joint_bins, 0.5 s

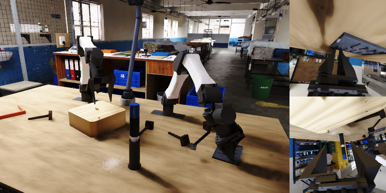R joints 48 16 90 26 88 -3, 390 73 913, 47 58 -67, -79 62 -1, 74. L joints -37 35 87 34 125 52, 402 650 778, -8 67 -74, -99 -12 0, 11. Camera 1135 604 1220, -88 -37 -30, -39 92 2

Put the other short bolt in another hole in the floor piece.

128 128 128 128 128 128 252 127 126 131 127 128 128 38
